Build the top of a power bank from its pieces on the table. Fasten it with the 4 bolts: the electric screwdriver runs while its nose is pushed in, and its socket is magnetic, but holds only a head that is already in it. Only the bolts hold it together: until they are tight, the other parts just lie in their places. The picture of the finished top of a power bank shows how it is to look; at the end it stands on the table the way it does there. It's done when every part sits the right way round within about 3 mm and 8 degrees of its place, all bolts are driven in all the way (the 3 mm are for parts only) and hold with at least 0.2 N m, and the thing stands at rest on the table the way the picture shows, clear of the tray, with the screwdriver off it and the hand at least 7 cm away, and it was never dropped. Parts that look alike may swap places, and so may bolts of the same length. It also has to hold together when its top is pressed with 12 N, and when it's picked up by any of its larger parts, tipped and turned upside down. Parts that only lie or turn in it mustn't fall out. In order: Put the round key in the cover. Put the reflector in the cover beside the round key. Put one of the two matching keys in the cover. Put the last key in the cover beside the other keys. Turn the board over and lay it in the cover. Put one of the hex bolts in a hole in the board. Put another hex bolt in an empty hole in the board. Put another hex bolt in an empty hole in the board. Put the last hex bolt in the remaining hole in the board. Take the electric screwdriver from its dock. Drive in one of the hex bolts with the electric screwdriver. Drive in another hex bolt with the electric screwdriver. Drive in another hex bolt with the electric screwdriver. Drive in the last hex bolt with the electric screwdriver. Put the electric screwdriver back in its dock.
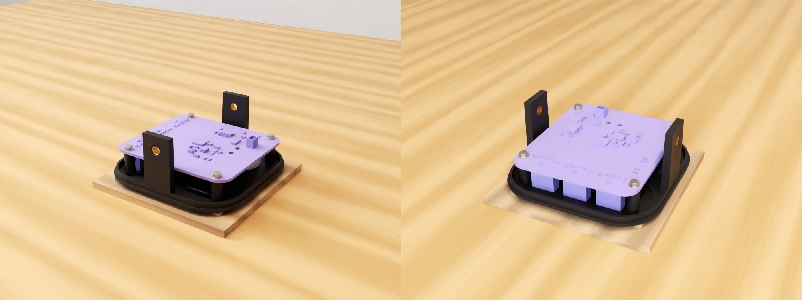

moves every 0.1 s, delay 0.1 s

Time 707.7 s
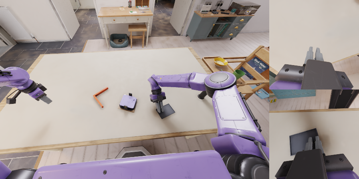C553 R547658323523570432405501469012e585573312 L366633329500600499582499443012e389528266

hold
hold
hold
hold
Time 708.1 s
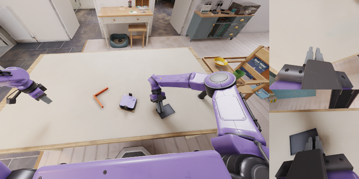C553 R547658322523570432405501469012e585573312 L366633329500600499582499443012e388528266

hold
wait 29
R501500500500500500488
hold
hold
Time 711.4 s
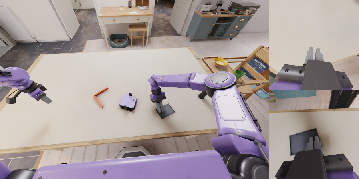C553 R547658322523570432405501469006e586573312 L366633329500600499582499443012e389528266

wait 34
R500498500
R500491500
R500481501
R500467500
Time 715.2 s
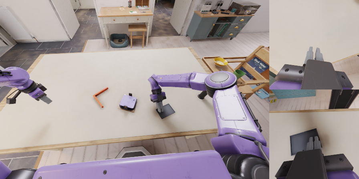C553 R547657322523570432405501469006e586572312 L366633329500600499582499443012e388528266

R499458500
R500458499
R500465500
R501478500
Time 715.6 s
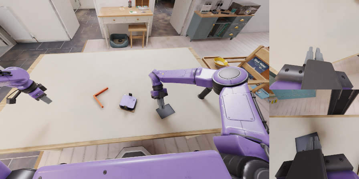C553 R547645322522570432405501469006e589564310 L366633329500600499582499443012e389528266

hold
hold
R500498500
hold
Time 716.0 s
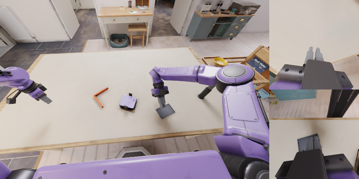C553 R547642323523570432405501469006e589563310 L366633329500600499582499443012e389528266

hold
hold
hold
B494500500
B480500500
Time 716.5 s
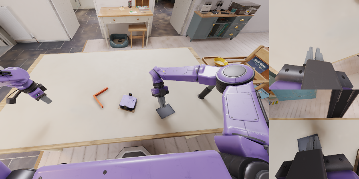C553 R547642323523570432405501469006e589563310 L366633329500600499582499443012e389528266

B466500500
B460500500
B467500500
B482500500
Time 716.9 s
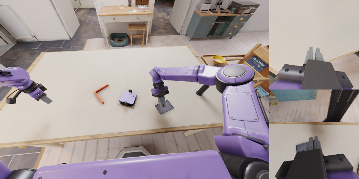C553 R547642323523569432405501469006e589563310 L366633329500600499582499443012e389528266

hold
hold
hold
hold
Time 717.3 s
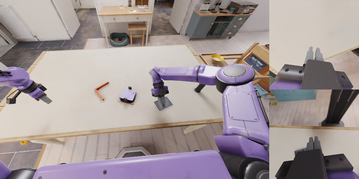C553 R547642322523569432405501469006e589563309 L366633329500600499582499443012e389528265

hold
hold
hold
R500501501
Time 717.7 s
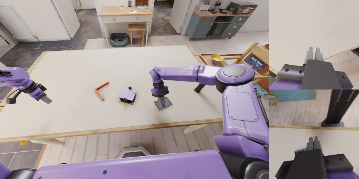C553 R547642323523570432405501469006e589563310 L366632329500600499582500443012e388528266

hold
hold
hold
hold
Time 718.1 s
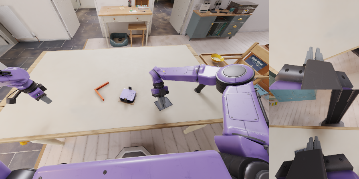C553 R547642323523570432405501469006e589563310 L366632329500600499582499443012e388528266

hold
hold
hold
hold
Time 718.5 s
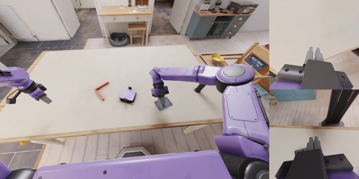C553 R547642322523570432405501469006e589563310 L366633329500600499582499443012e389528266

hold
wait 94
R498497501502500499500
R493492502507501498500
R485486505514503497500
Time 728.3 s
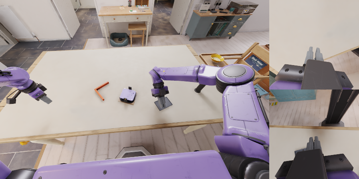C553 R547642322523570432405501469006e589563310 L366633329500600499582499443012e389528266

R476483508523506495500
R466484511530508494500
R456488515536510494500
R447493518539512495500
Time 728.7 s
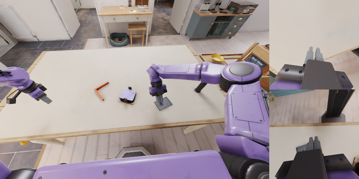C553 R540637325524582448404513476006e590558309 L366633329500600499582499443012e388528266

R439496521541513497500
R434498523542514499500
R430500523541514501500
R427501524540514503500
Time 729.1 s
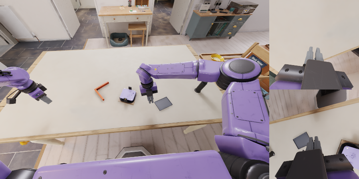C553 R526636330524594477403523493006e585557310 L366633329500600499582499443012e388528266

R425502525539514505500
R424503525537513507500
R423505524535512508500
R425508523532510509500
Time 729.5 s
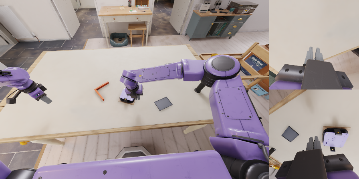C553 R502636339521596517403517518006e566557314 L366633329500600499582499443012e389528266

R430514521529509509500
R442521518524507508500
R458529514518505506500
R474533508511503504500
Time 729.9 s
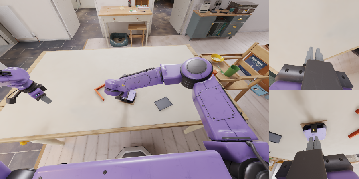C553 R483639345516590540405504529006e553560315 L366633329500600499582500443012e389528266

R487532505
R495526502
R499517501
hold
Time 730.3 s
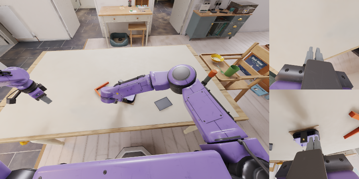C553 R477649347515587548405498532006e545567314 L366633329500600499582499443012e389528266

hold
hold
hold
hold
hold
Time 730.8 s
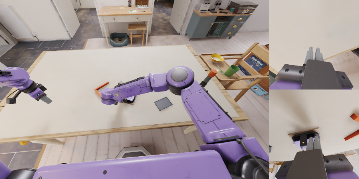C553 R477651347515586548405498532006e545568314 L366633329500600499582499443012e389528266

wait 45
R499501500
R498502501
R497503501
R498503500
R499503500
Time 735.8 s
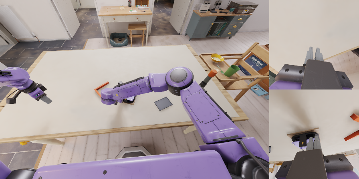C553 R476651347515586548405498532006e544569314 L366633329500600499582499443012e389528266

R500503500
R500503500
hold
R500502500
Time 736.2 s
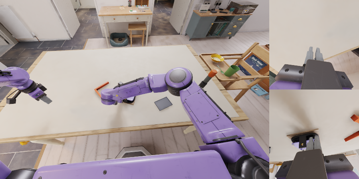C553 R476652347515586548405498532006e544569314 L366633329500600499582499443012e389528266

R500502500
R500502500
R500502500
hold
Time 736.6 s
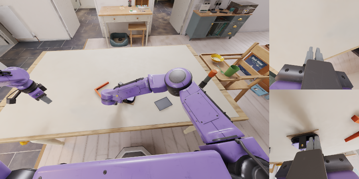C553 R476653347515586548405498532006e544570314 L366633329500600499582499443012e389528266

hold
hold
hold
hold
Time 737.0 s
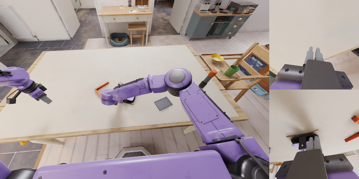C553 R476653347515586548405498532006e544570314 L366633329500600499582499443012e389528266

hold
Re503506501
hold
hold
